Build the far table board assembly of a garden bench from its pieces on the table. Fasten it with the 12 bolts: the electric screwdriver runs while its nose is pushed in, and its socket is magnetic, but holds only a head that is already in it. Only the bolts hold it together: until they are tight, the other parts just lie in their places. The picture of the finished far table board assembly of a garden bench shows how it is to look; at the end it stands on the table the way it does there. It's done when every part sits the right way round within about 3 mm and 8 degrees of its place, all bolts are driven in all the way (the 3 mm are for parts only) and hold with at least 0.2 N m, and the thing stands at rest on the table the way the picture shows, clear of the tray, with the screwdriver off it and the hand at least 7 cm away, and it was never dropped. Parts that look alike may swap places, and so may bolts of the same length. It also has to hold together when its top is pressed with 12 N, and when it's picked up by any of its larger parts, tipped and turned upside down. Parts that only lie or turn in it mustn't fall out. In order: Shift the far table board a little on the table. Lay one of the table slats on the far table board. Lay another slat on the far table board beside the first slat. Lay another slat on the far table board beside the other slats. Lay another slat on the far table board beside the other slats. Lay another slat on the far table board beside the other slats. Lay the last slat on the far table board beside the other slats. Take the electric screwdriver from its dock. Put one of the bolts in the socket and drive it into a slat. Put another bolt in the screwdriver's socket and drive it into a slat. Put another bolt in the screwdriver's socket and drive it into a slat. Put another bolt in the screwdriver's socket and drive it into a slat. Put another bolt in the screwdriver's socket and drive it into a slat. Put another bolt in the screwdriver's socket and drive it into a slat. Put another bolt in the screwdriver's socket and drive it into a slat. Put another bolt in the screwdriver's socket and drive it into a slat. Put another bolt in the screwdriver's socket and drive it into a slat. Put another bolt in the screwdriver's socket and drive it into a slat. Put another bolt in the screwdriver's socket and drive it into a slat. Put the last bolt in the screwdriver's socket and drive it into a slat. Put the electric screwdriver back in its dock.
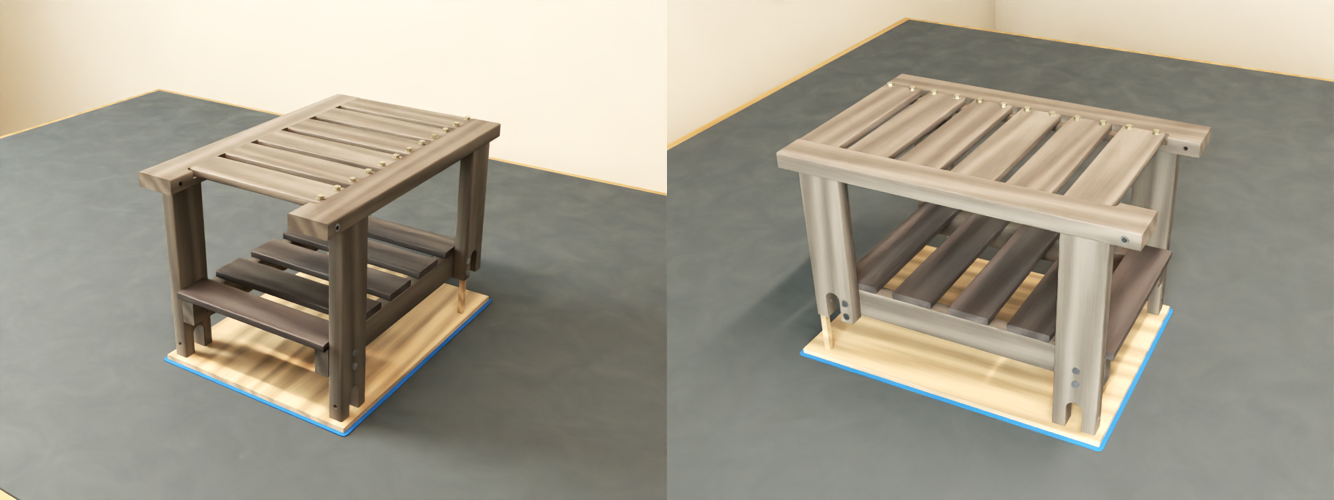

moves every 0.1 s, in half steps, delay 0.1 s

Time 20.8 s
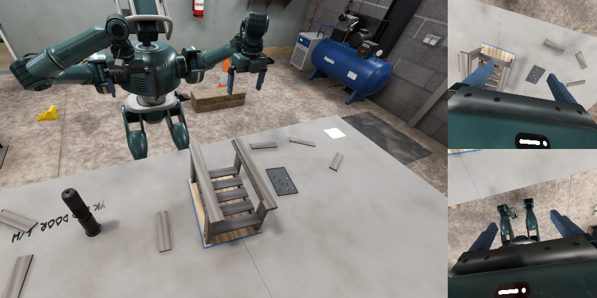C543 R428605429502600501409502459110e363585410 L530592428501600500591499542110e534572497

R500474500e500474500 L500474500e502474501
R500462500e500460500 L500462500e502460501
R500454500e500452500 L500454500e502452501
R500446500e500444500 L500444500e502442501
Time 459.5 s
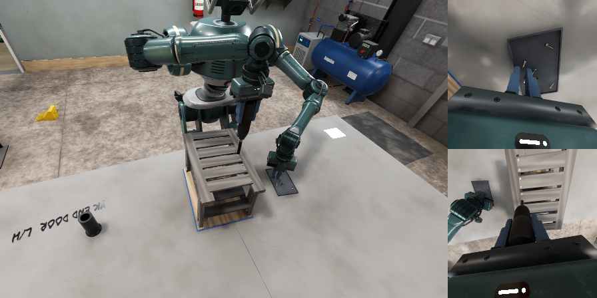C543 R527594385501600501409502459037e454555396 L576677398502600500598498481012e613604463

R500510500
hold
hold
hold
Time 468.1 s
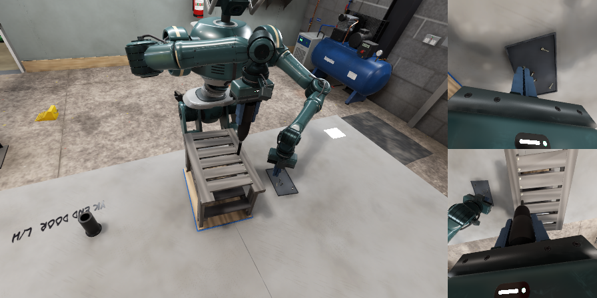C543 R527594385501600501409502459037e455558395 L576674401501600499597499475002e616603465

R510476513e507470510 L482438520493444536500
R522478530 L481446522495434546500
R533480548e526476510 L481448522499430550500
R541478560 L479448521504430554500
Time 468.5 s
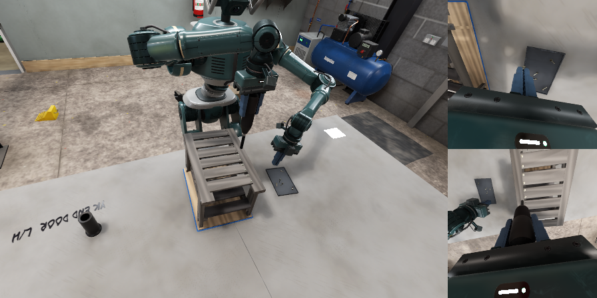C543 R531589390502600501409502459037e457553397 L573660406475596489595527518002e625602475

R546478569 L479444523510432557500
R547478571 L481444522515438559500
R544478568 L479444521521442562500
R543476565 L479444521524446563500
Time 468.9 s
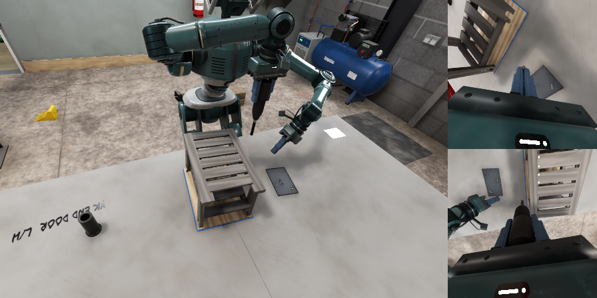C543 R541585405501600501409502459037e466548399 L570649411444579476554557561002e632604491

R538480557 L479444523530450566500
R531488544e530482516 L479444523533454568500
R518496528 L475444522537460569500
R508500512 L469442519541466571500
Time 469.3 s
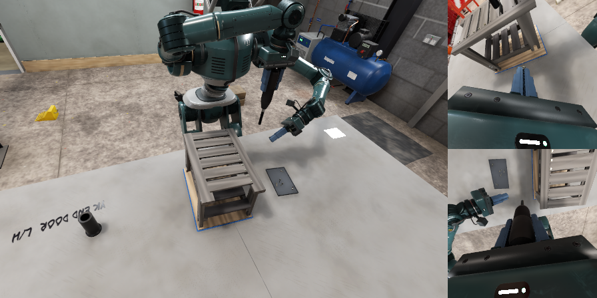C543 R548582416501600501409502459037e475544403 L566638417422552465497552585002e635606505

R501502503 L464446512542474572500e496518524
R498502499 L455454504543480570500
L447468496535486559500
R499498502 L448486488519494535500
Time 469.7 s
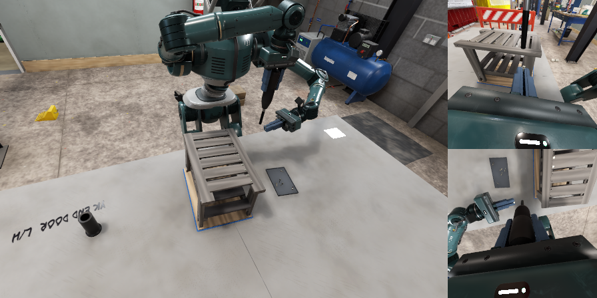C543 R549583417502600501409502459037e476544403 L556628420410519460462510592002e634610511

L458498486509498515500
L477502492
R500498500 L492502499500500500500
L497502501
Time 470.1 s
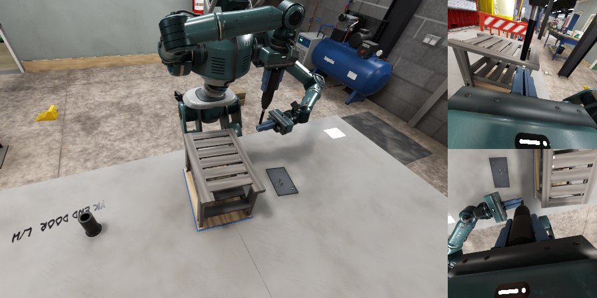C543 R549583417502600501409502459037e476544403 L548627418409511459459500591002e631616507

L498502499
hold
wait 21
R499498502
R498504505
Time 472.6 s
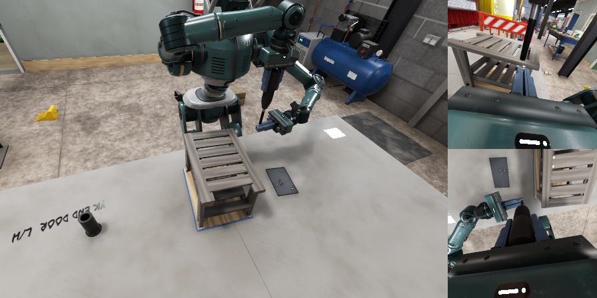C543 R549583417502600501409502459037e476544403 L548627418409511460459500591002e631616507

R495510506
R495512506
R496512505 L500498500
R498510504
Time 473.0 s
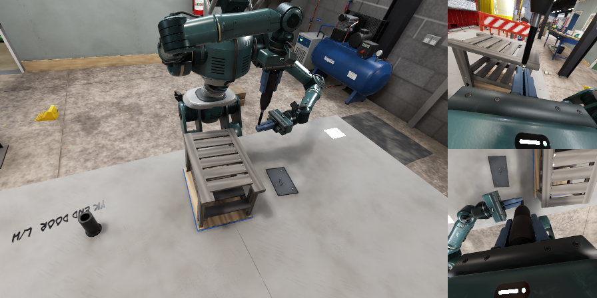C543 R548585418502600501409502459037e475544402 L548627418409511460459500591002e631616507

R500508500
R500508500
R500508500
R501506498
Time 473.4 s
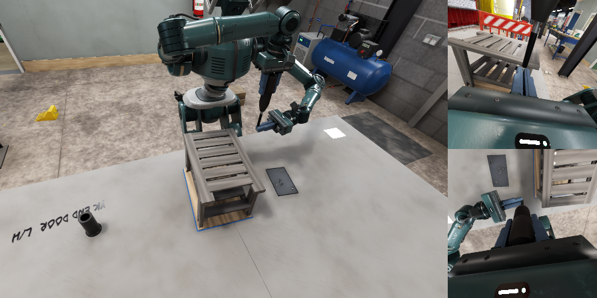C543 R548587419502600501409502459037e475545402 L548628418409512460459500591002e631616506

R501506498
hold
hold
hold
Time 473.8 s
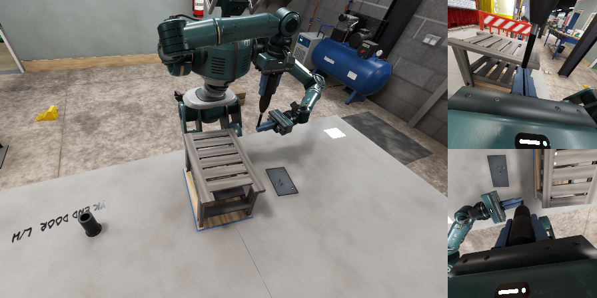C543 R548587418502600501409502459037e475546402 L548628418409512460459500591001e631616506

hold
R500500500
R500498500
hold
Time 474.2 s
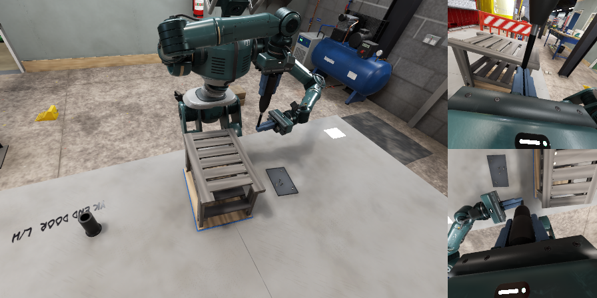C543 R548587418501600501409502459037e475546402 L548627418409512460459500591001e631616506

hold
hold
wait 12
R500498500
R499496502 L499498502499500502515
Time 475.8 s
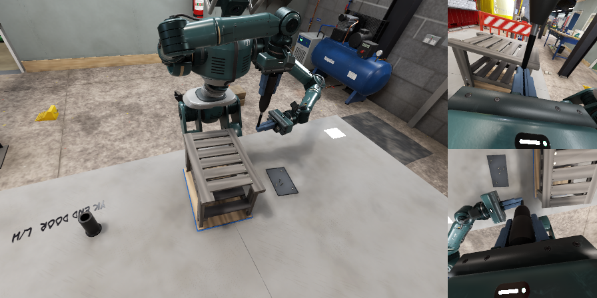C543 R548587418501600501409502459037e475546402 L548627418409511460459500591001e631616506

R499496502 L499500502499500502511
L500500500
hold
hold
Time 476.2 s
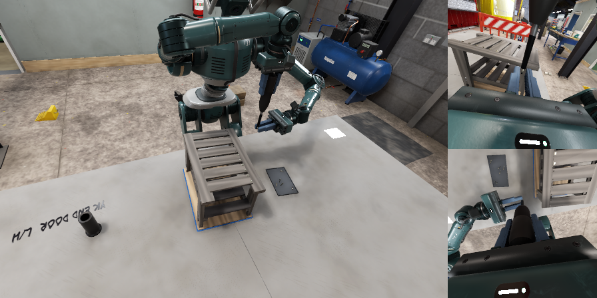C543 R548587419501600501409502459037e475545402 L548627418409510459459500591012e631616507

hold
R500496500
R500490500
R500486500
R502480501 L508500506
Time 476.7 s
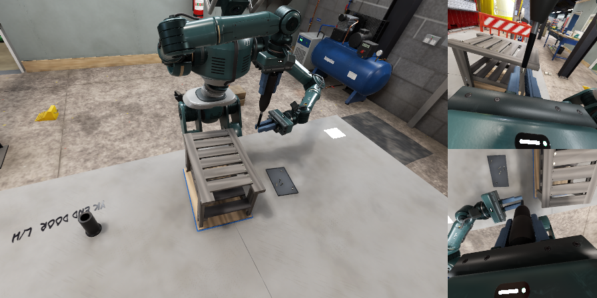C543 R548586418502600501409502459037e475545402 L548627418409511459459500591012e631616507

R500476500 L522498510501500498500
R495478496 L544506515500500491500
R489484486 L561518516498502479500
R475494463 L567542508497508453500
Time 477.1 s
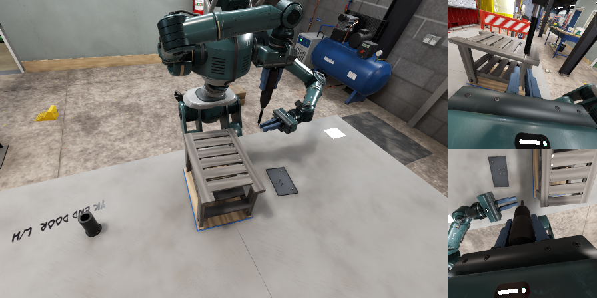C543 R547582418501600501409502459037e475544403 L555628420410515460459502591012e632614510

R459506440 L564564498495514428500
R448516426e442518483 L562578488496518417500
R444520420 L561584486499522414500
R444518425 L558584484503528416500
